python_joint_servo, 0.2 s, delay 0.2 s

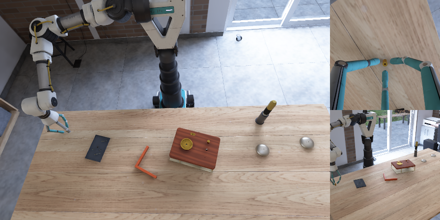R joints 46 84 -70 93 83 -65 -112, 418 -629 791, 0 0 -100, -53 85 0, 28, tips 0 -21 198, 18 10 198, -17 10 199. Torso joints 393. Base. Camera 880 70 1808, -49 -8 -86, -2 100 -9
arm.servo_j([0.794, 1.458, -1.215, 1.621, 1.455, -1.143, -1.955])
arm.gripper.move(0.028)
arm.move_thumb(0.000, -0.021, 0.198)
arm.move_index(0.018, 0.010, 0.198)
arm.move_middle(-0.017, 0.010, 0.199)
torso.move(0.393)
base.move(0.000, 0.000, 0.000)

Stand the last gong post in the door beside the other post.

arm.servo_j([0.771, 1.433, -1.226, 1.591, 1.444, -1.104, -1.956])
arm.gripper.move(0.025)
arm.move_thumb(0.000, -0.019, 0.198)
arm.move_index(0.017, 0.010, 0.199)
arm.move_middle(-0.016, 0.009, 0.199)
